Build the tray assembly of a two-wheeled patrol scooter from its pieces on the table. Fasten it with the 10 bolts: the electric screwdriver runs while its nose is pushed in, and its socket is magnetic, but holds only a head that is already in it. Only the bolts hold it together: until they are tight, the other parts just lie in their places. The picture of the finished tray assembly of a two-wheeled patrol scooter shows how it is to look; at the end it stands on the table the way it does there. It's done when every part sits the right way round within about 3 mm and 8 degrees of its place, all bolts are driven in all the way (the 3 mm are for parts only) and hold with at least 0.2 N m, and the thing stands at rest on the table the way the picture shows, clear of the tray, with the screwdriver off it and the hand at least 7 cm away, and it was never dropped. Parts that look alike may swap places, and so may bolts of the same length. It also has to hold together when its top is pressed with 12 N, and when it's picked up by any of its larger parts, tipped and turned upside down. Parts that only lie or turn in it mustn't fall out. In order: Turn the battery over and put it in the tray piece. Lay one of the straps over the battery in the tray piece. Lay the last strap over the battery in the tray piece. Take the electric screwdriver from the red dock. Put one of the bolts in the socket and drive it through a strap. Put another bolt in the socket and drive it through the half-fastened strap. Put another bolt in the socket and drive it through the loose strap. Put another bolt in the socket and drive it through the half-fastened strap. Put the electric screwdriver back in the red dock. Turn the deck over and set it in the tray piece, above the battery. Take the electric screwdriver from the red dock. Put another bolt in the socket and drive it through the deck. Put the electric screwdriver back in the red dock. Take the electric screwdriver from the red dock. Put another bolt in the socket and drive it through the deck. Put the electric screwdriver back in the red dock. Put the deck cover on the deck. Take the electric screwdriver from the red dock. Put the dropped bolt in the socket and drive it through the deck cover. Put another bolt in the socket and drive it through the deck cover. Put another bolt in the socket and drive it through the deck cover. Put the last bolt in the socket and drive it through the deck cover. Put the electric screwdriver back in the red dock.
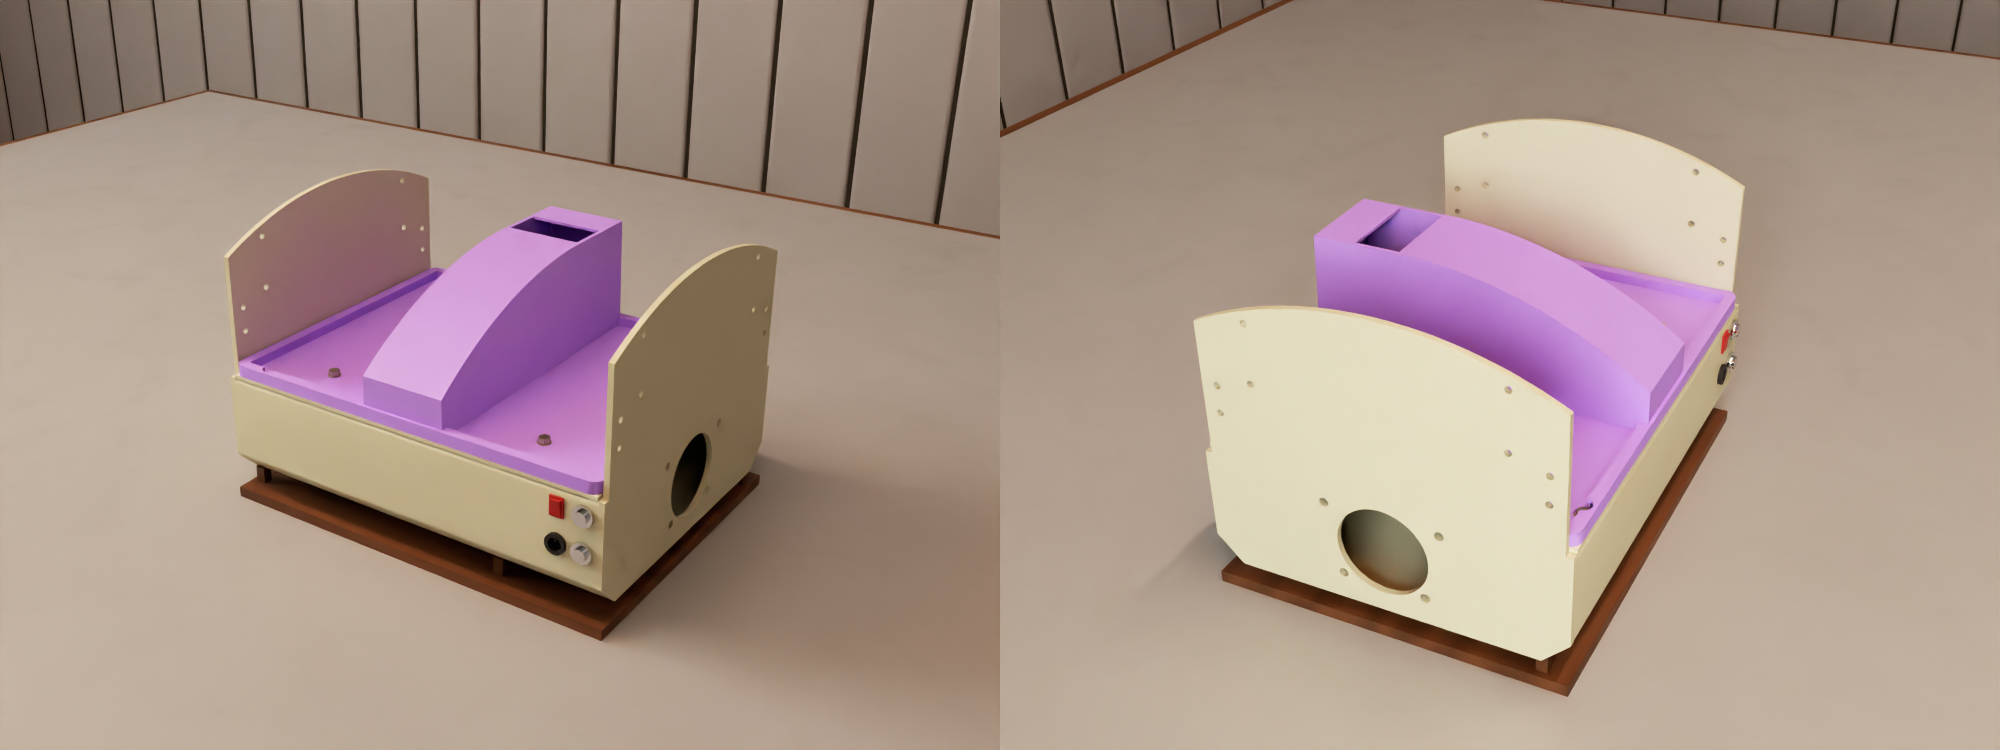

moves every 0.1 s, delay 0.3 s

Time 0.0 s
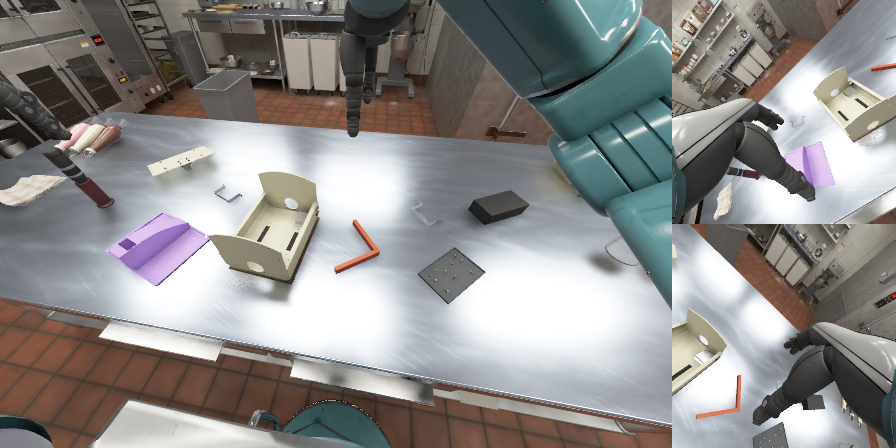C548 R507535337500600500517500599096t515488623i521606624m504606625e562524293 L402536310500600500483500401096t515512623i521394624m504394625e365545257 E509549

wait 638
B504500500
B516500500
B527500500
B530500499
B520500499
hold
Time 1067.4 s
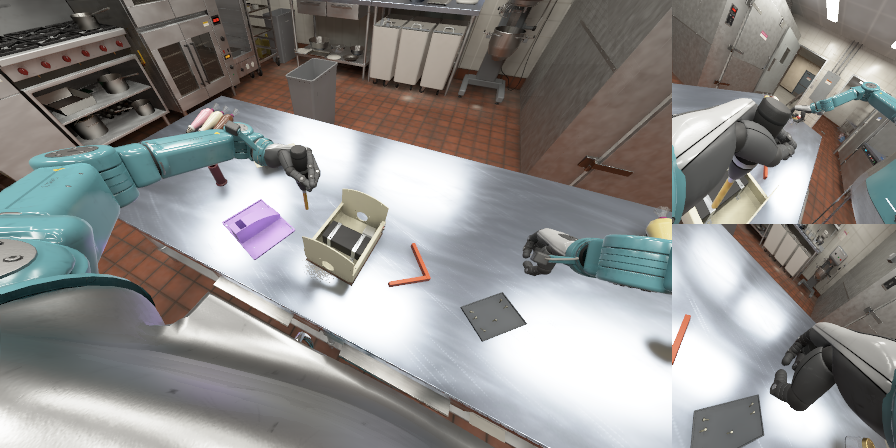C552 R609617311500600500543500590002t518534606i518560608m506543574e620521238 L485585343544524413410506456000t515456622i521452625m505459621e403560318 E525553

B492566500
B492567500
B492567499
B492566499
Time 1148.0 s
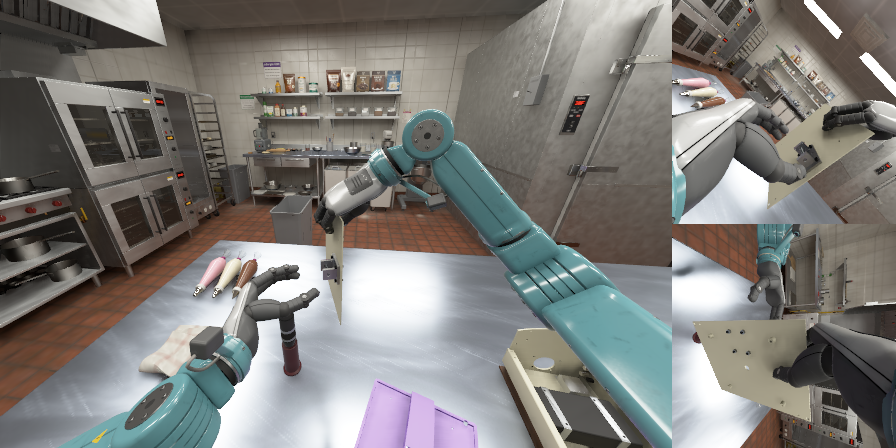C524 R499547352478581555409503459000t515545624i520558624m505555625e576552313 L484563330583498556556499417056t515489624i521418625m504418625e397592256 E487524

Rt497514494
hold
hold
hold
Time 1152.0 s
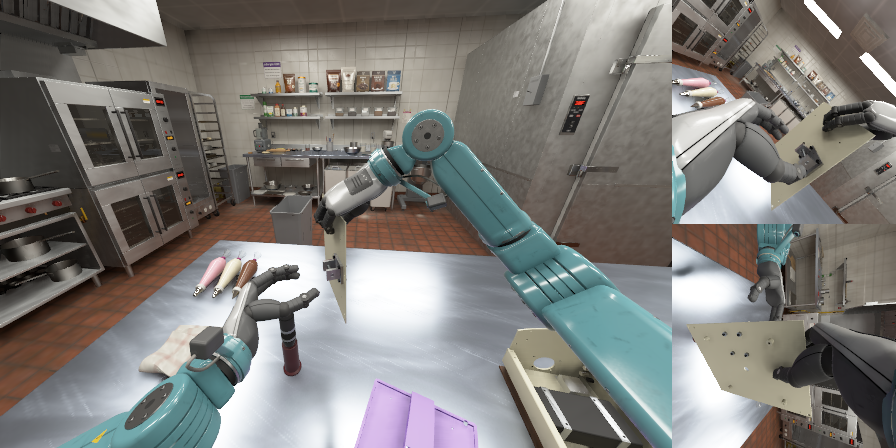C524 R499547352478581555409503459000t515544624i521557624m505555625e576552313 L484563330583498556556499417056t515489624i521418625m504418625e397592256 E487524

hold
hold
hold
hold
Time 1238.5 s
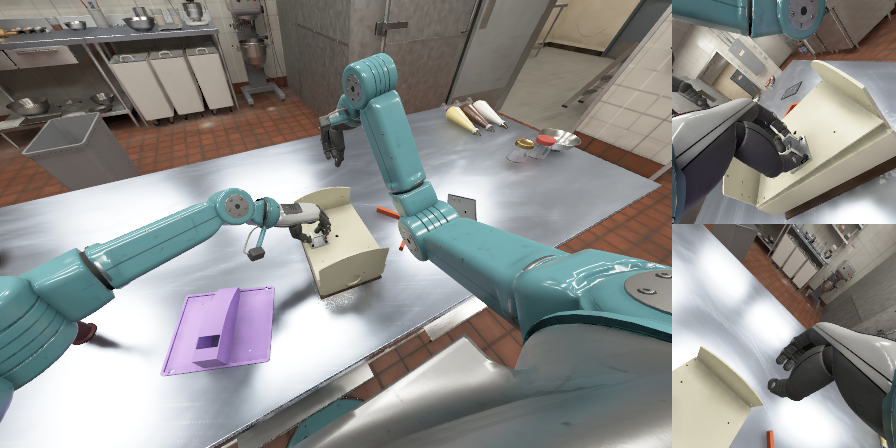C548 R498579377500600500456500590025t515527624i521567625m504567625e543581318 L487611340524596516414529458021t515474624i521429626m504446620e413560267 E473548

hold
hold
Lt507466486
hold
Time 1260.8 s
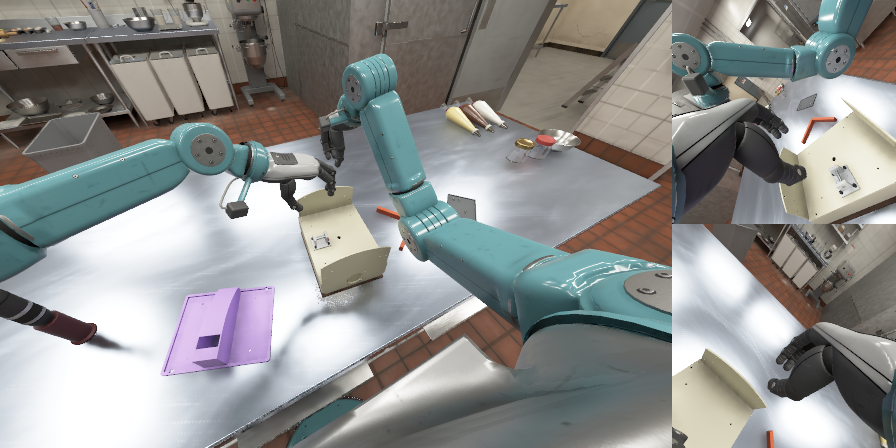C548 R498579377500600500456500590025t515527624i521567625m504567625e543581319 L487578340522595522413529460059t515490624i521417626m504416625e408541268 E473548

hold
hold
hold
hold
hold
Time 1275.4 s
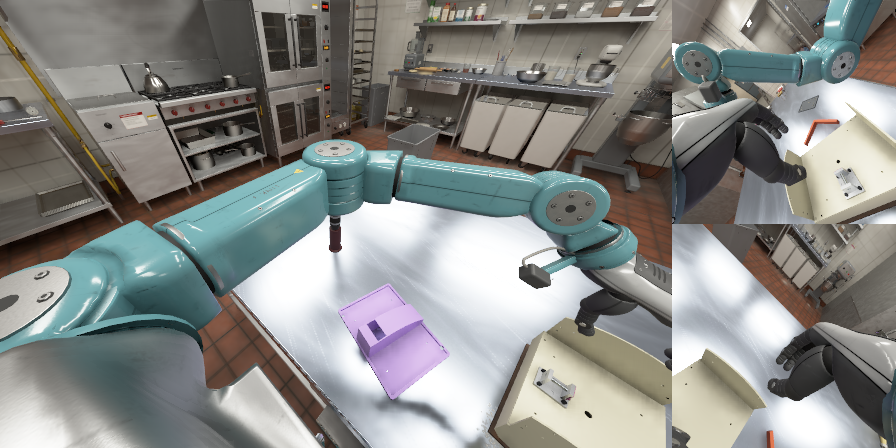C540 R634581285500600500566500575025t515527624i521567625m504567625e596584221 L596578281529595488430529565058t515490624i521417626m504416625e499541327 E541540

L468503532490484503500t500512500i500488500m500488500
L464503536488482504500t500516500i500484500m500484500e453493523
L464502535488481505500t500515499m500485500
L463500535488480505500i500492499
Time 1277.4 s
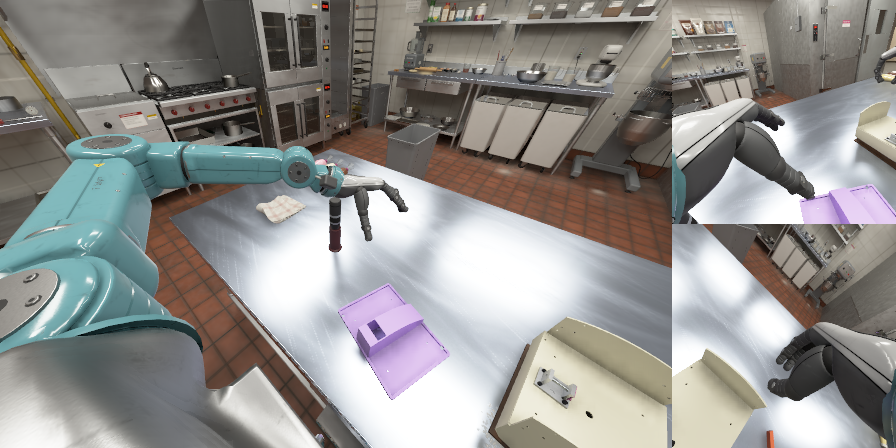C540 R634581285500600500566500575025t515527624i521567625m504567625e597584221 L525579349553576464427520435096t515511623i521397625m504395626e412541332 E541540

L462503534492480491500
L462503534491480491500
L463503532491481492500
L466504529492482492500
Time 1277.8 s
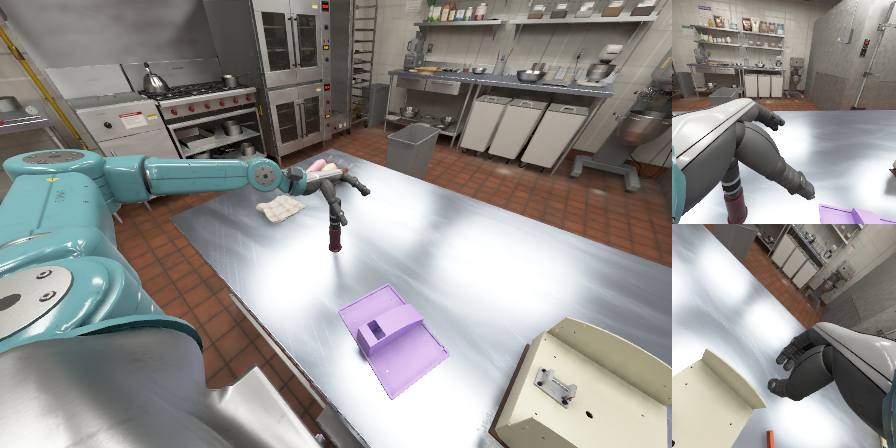C540 R634581285500600500566500575025t515527624i521567625m504567625e597584221 L511580363570565471448519416096t515511623i521397625m504395626e400543323 E541540

L470505525493483492500
L473507522494485493500
L482508514496489495500e500490500
Re499499499 L491511506498492496500e503487504
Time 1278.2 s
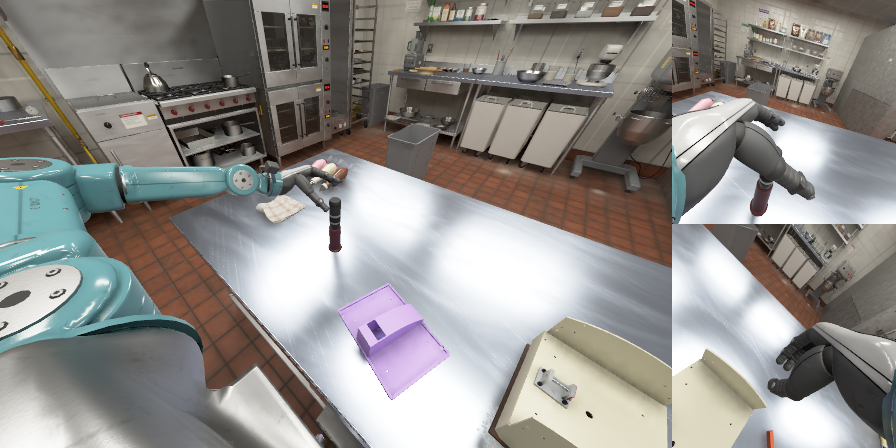C540 R634581285500600500566500575025t515527624i521567625m504567625e597584221 L494580379585551488480511403096t515511623i521397625m504395626e394543316 E541540

L496512501499493497500
L497514502499493497500
L496510502499494497500
L496511500499494496500
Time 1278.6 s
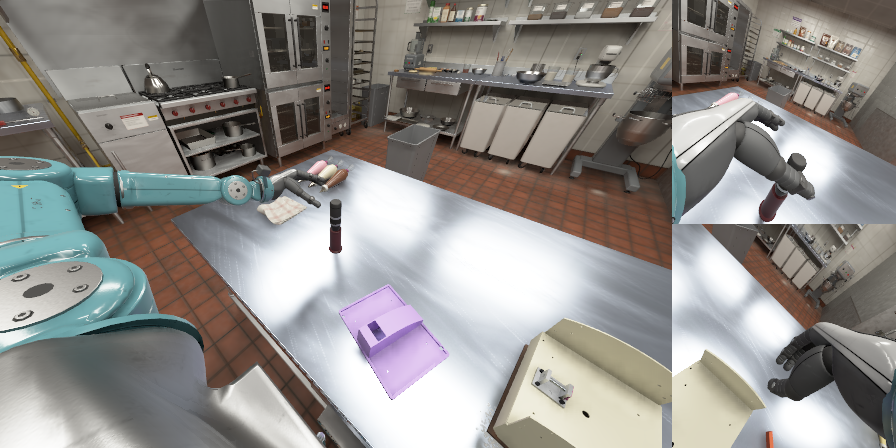C540 R634582286501600500566499575025t515527624i521567625m504567625e597584221 L487585386590543500498505400096t515511623i521397625m504395626e394541316 E541540

L497518500499493496500
L498531500499490494500
L499535500499490494500
L500529500500494497500
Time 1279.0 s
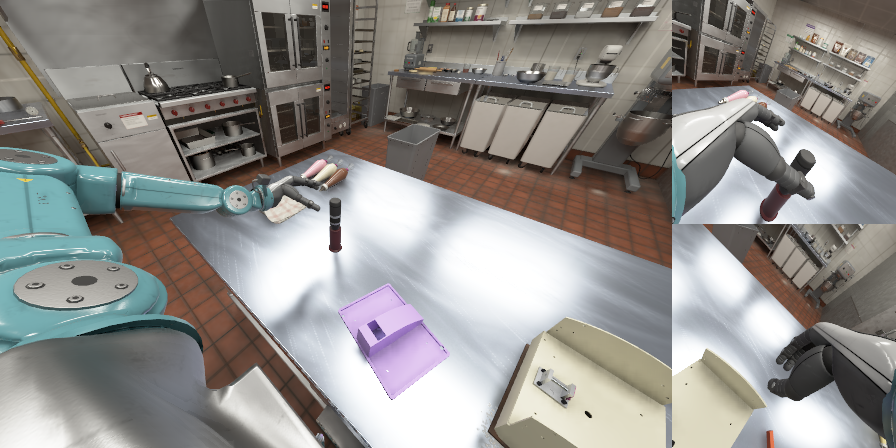C540 R634581285500600500566500575025t515527624i521567625m504567625e597584221 L485589387592538508508503400096t515511623i521397625m504395626e395540317 E541540

L500518500
L500509500
hold
hold
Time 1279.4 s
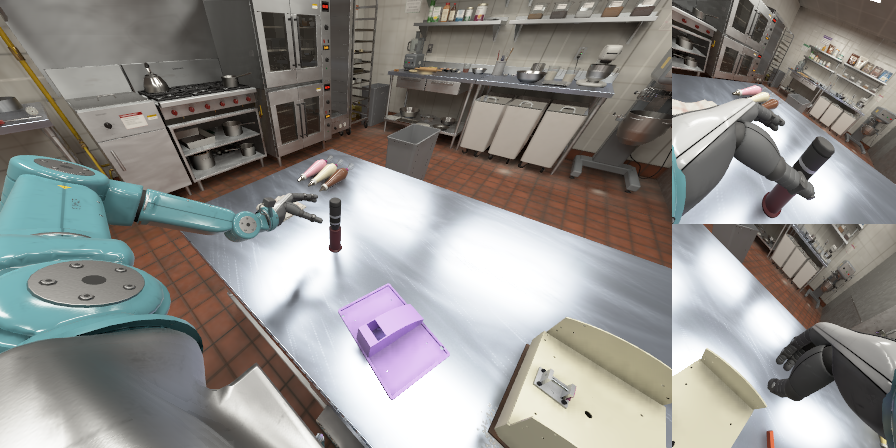C540 R634581285500600500566500575025t515527624i521567625m504567625e596584221 L485601387593532519520502402096t515511623i521397625m504395626e398546321 E541540

hold
hold
hold
hold
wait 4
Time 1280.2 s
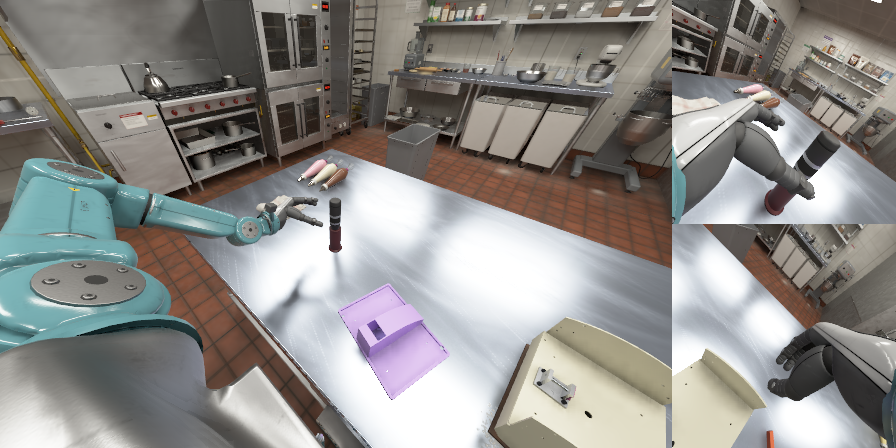C540 R634581285500600500566500575025t515527624i521567625m504567625e596584221 L485603387593532519520502402096t515511623i521397625m504395626e399547322 E541540

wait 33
L501500500
L509501501499500500500
L520503502498500500500
L528505503
L532506504499500500500
L534507504
L534508504t500495501i500501500m500502500
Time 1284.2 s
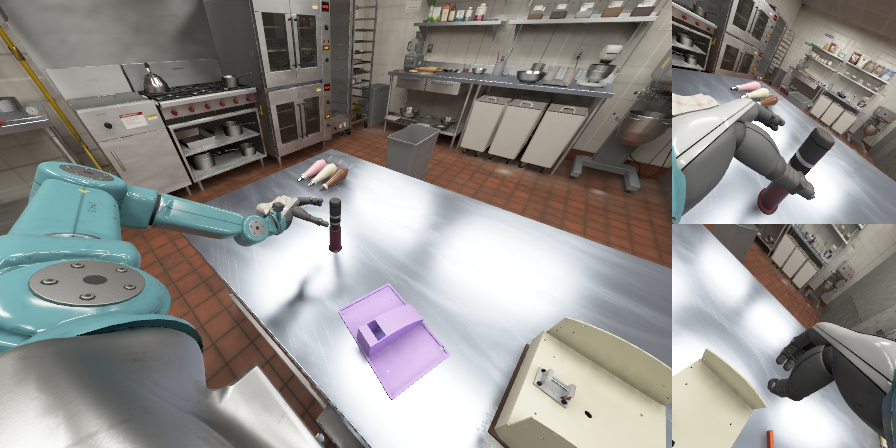C540 R634581285500600500566500575025t515527624i521567625m504567625e596584221 L490604388593532519520500402096t515511623i521397625m504395626e401549323 E541540

L529507504t500492501i500506500m500507500
L524505504i500507500m500510500
L518503504t500495500i500501499m500504500
L514502503i500501499m500504500
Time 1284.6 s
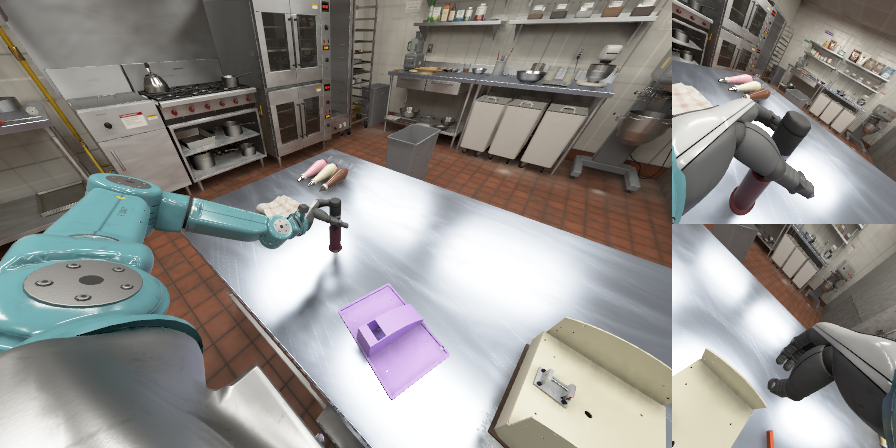C540 R634581285500600500566500575025t515527624i521567625m504567625e596584221 L505607389593532518520499402094t515508624i521400626m504397625e409556329 E541540

L508501502t500491501i500504501
Lt501479501i500513501m500507500
L500500500t500501500i501500500m500501500
Lt500508499i500496499m500499500
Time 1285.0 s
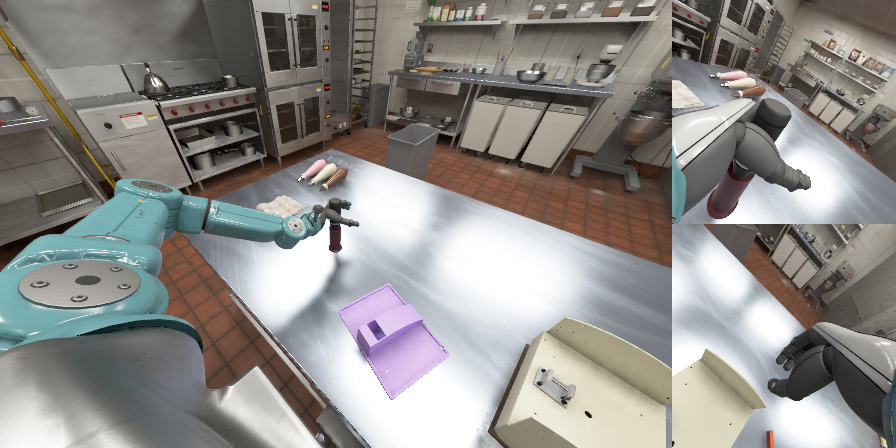C540 R634581285500600500566500575025t515527624i521567625m504567625e596584221 L512608391593532519520499402081t515501625i521405625m504404625e415560332 E541540

Lt499514498
hold
Lt500500499i500501500m500502500
Lt500494500i500505500m500505500
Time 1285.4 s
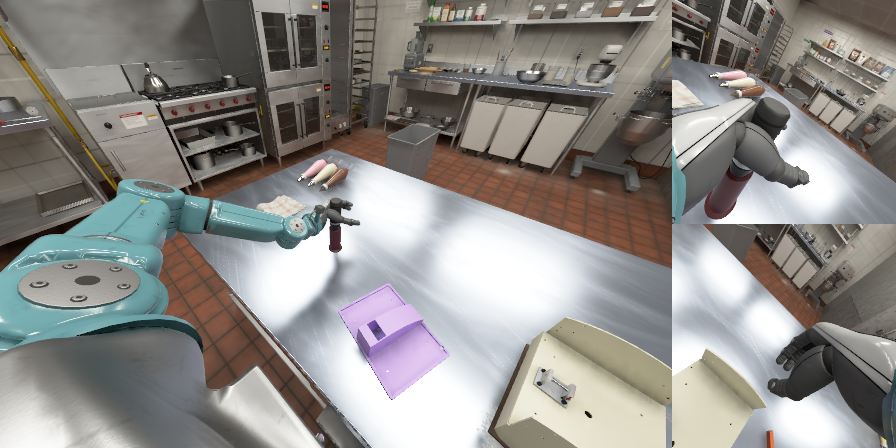C540 R634581285500600500566500575025t515527624i521567625m504567625e596584221 L512608391593532519520500402076t515498625i521407626m504406626e416560332 E541540

Lt500493501
Lt500493501i500504500m500505500
Lt500494500i500504500m500505500
Li500505500m500505500
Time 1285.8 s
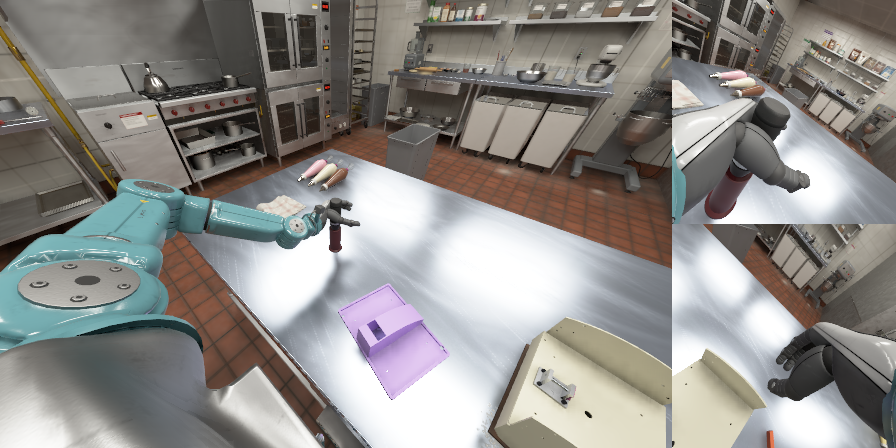C540 R634581285500600500566500575025t515527624i521567625m504567625e596584221 L512608391593532519520499402074t515499624i521409625m504409626e416560332 E541540

Lt500497500i500504500m500505500
Lt500496500i500505500m500505500
Lt500495500i500505500m500505500
Li500505500m500505500
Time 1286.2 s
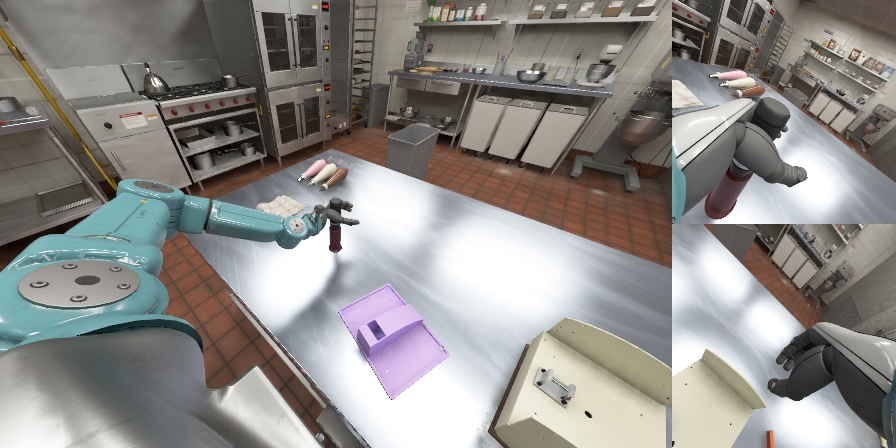C540 R634581285500600500566500575025t515527624i521567625m504567625e596584221 L512608391593532519520499402062t515492624i521414625m504415626e416560332 E541540

Lt500496500i500505500m500505500
Lt500496500i500505500m500505500
Lt500496500i500505500m500505500
Lt500496500i500505500m500505500
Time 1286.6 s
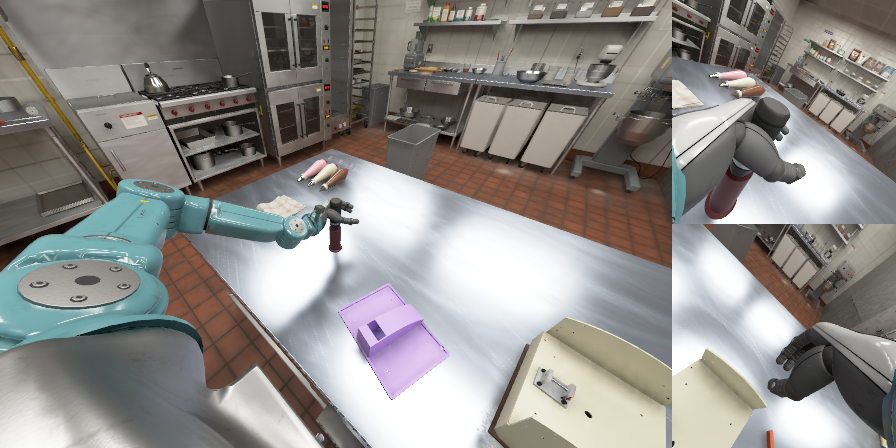C540 R634581285500600500566500575025t515527624i521567625m504567625e596584221 L512608391593532519520499402052t515488624i521420625m504421626e416560332 E541540

Lt500496500i500505500m500506500
Lt500501500i500505500m500506500
Li500505500m500506500
Lt500503500i500505500m500506500
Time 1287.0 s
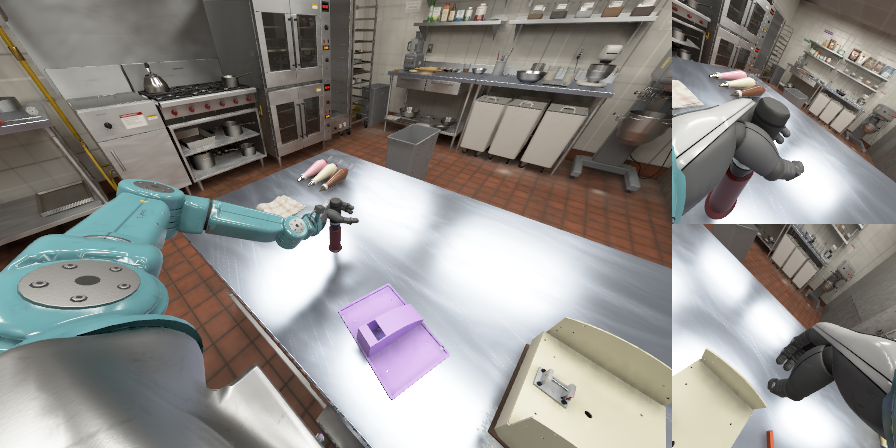C540 R634581285500600500566500575025t515527624i521567625m504567625e596584221 L512608391593532519520499402040t515483624i521427625m504428626e416560332 E541540

Li500505500m500506500
Li500506500m500506500
Li500506500m500506500
Li500506500m500506500
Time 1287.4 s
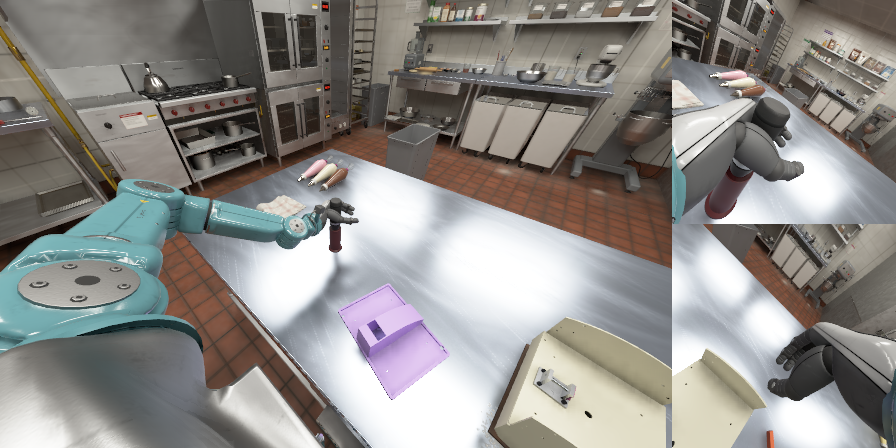C540 R634581285500600500566500575025t515527624i521567625m504567625e596584221 L512608391593532519520499402035t515484624i521433626m505436626e416560332 E541540

Li500506500m500506500
Li500506500m500506500
Li500506500m500506500
Li500506499
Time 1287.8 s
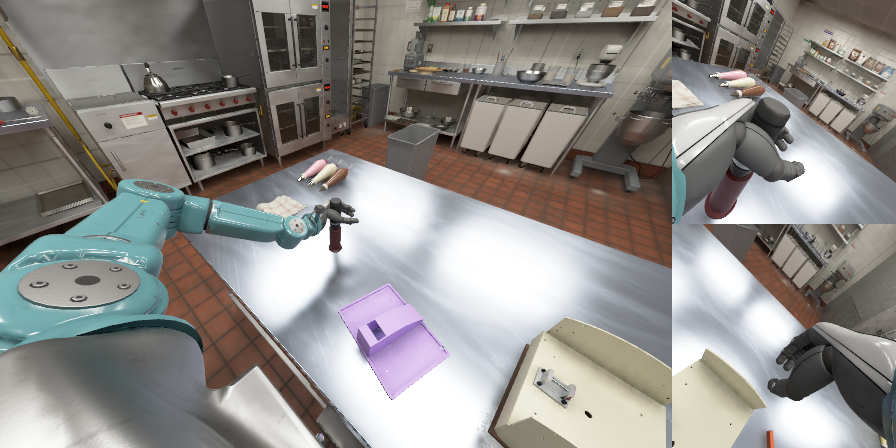C540 R634581285500600500566500575025t515527624i521567625m504567625e596584221 L512608391593532519520499402028t515485624i521440626m505443626e416560332 E541540

Lt500491500m500502499
Lt501477496i499511495m500506496
Lt503464490i499519491m500510494
Lt505460483i498523487m501513493
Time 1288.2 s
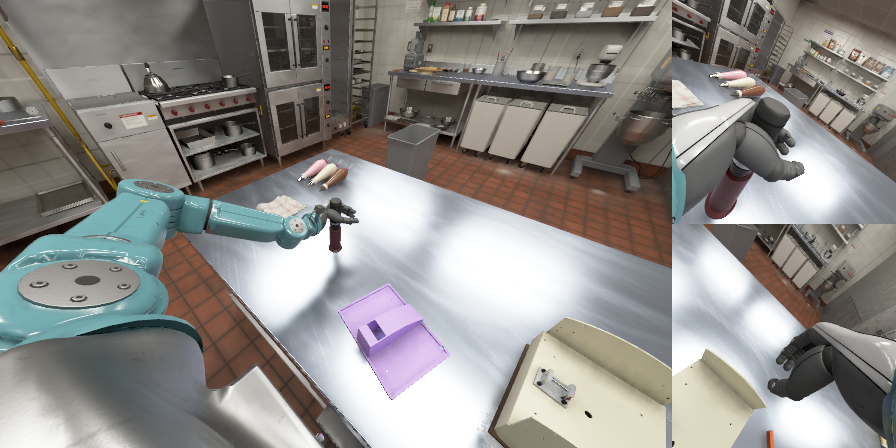C540 R634581285500600500566500575025t515527624i521567625m504567625e596584221 L512608391593532519520499402021t515485624i521448625m505449626e416560332 E541540

Lt504472486i499517489m501508495
Lt505470485i498522487m501509496
hold
Lt505470485i497523487
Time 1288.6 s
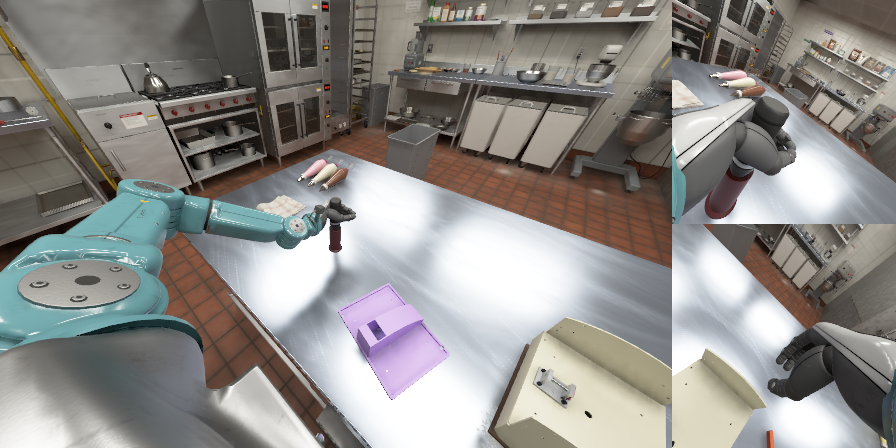C540 R634581285500600500566500575025t515527624i521567625m504567625e596584221 L512608391593532519520499402000t515463621i520456622m504459621e416560332 E541540

Lt505468484i496524486
hold
Li496525484
Lt505468483
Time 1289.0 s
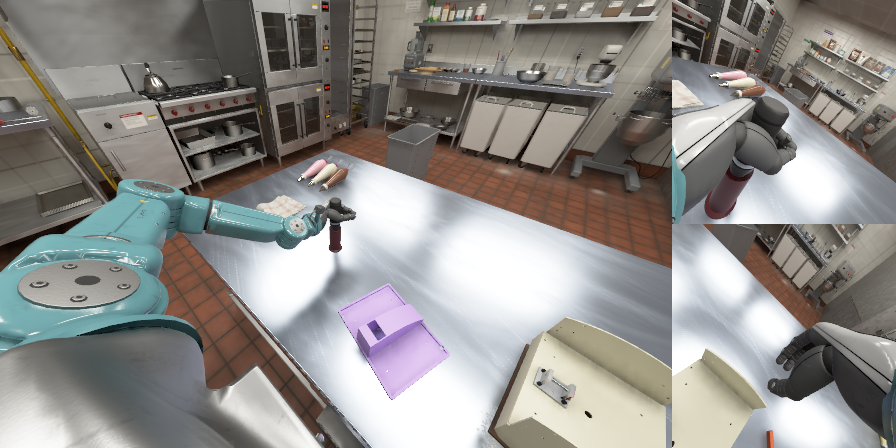C540 R634581285500600500566500575025t515527624i521567625m504567625e596584221 L512608391593532519520500402000t515462621i521456623m505460622e416560332 E541540

hold
Lt506468483
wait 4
L500496500
L500490500
L501482500501500499500
L500476500503500498500
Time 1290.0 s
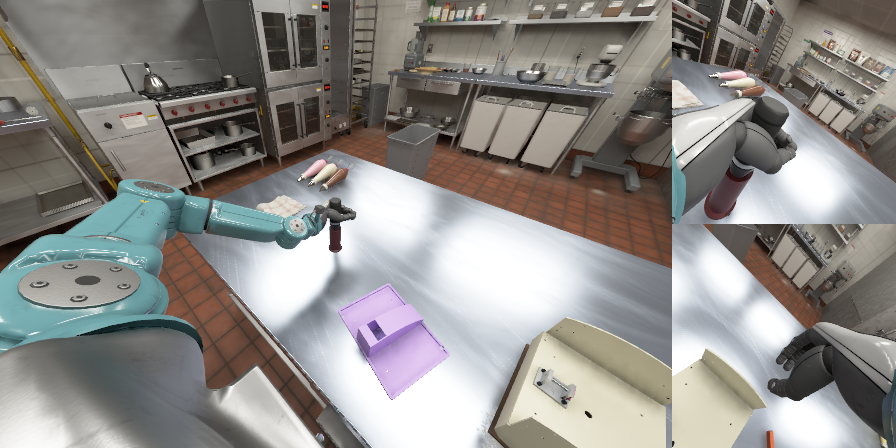C540 R634581285500600500566500575025t515527624i521567625m504567625e596584221 L512608391593532519520500402000t515462621i521456623m505460622e416560332 E541540

L500472499503500497500
L499469497503500496500
L499465497503500497500
L499460497
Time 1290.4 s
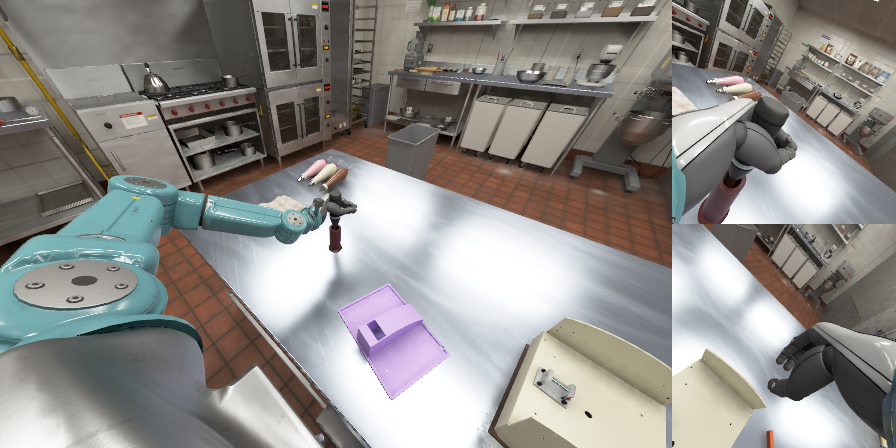C540 R634581285500600500566500575025t515527624i521567625m504567625e596584221 L512602391593530519520501402000t515462621i521456623m505460622e414558331 E541540

L500465498
L500478499
L500488500
L500491500
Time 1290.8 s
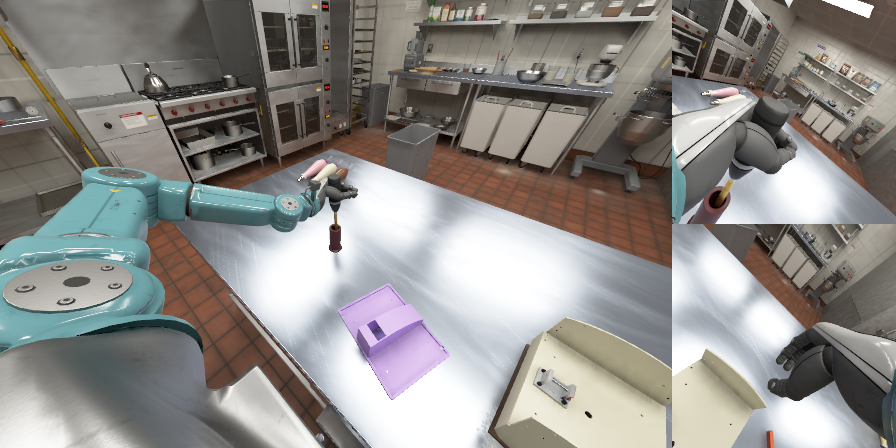C540 R634581285500600500566500575025t515527624i521567625m504567625e596584221 L512585390595525520520504402000t515462621i521456623m505460622e410553330 E541540

L500490500
L500489500
L500489501e499493500
L500490501e500489501
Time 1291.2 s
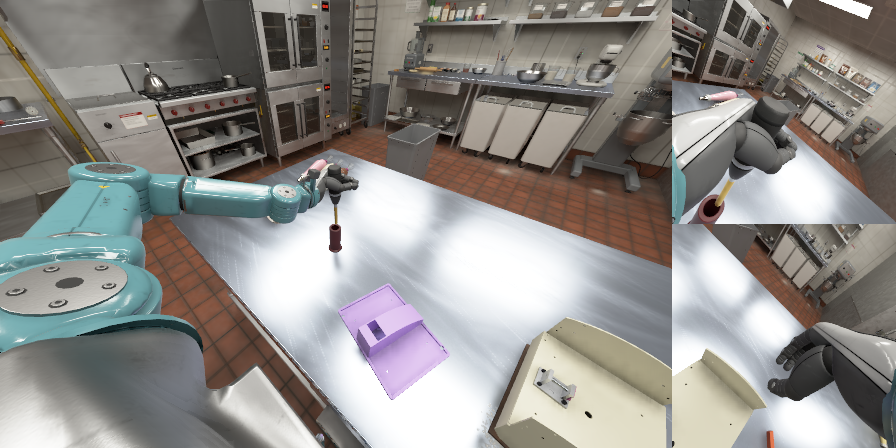C540 R634581285500600500566500575025t515527624i521567625m504567625e596584221 L512580389595525520520504402000t515462621i521456623m505460622e409550329 E541540

L501490500e502486502
Re501501501 L500490500e502483503
L501490499i496525484e503481503
Re501502501 L500487500e502478502
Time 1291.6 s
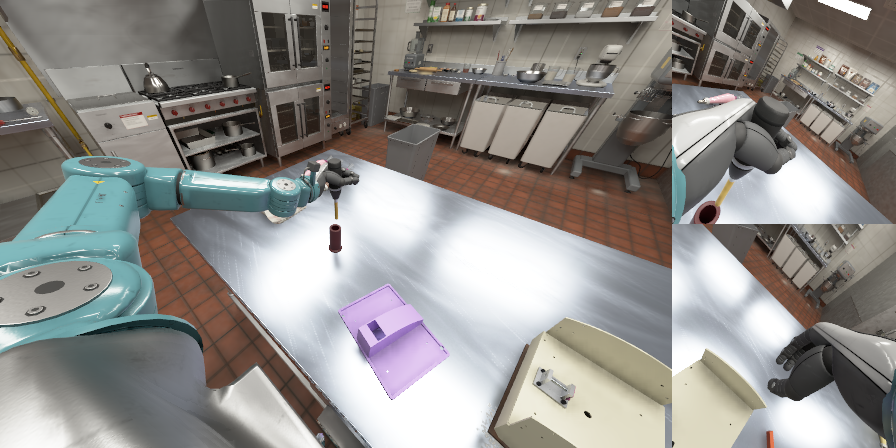C540 R634582285500600500566500575025t515527624i521567625m504567625e596584221 L512576390595525520520504402000t515462621i521456623m505460622e409548329 E541540

L498484500e502477501
Re501502501 L498487501e501483500
L500486501501501500500e501486500
L500493501t507468483
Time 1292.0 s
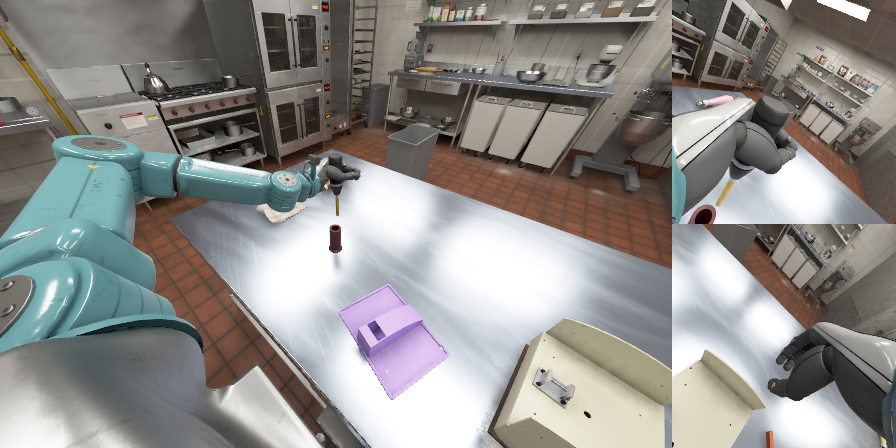C540 R634582285500600500566500575025t515527624i521567625m504567625e596584221 L513572390595525520520504402000t515462621i521456623m505460622e410540331 E541540

hold
hold
hold
hold
